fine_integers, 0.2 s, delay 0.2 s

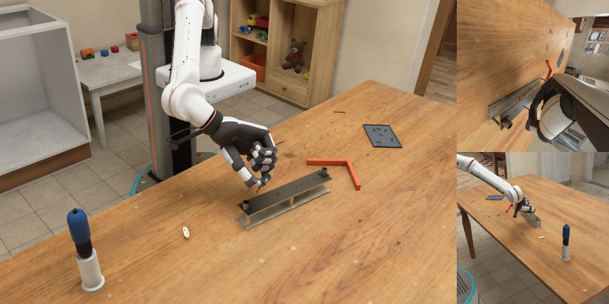R 706 -347 89, 82 -8 -57, -11 95 -29, 0, tips 25 57 154, 27 74 156, 10 63 94, -14 59 84, -31 58 76. Base. Camera 1223 -973 717, -60 58 -55, 69 73 1
70607,-34702,8930,-2863,21648,-2616,0,2460,5694,15439,2661,7373,15639,955,6299,9391,-1440,5882,8397,-3057,5781,7605,0,0,0

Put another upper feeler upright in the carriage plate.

72850,-32313,9491,569,21599,-1474,0,2527,5957,15314,2728,7259,15515,948,6303,9386,-1469,5922,8382,-2986,5774,7584,-6,17,1
